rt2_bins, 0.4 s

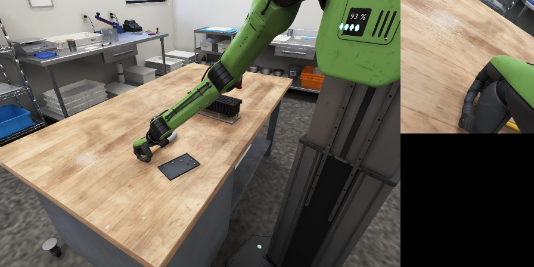R 298 -590 -1, 7 0 -100, 25 -97 2, 0, tips 17 39 106, 20 50 107, 7 45 64, -10 42 57. Base. Camera 572 131 606, -53 -65 -54, -77 63 0

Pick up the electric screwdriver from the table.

0 129 128 129 129 128 128 255 128 129 127 128 128 128 128 128 128 128 128 128 128 128 128
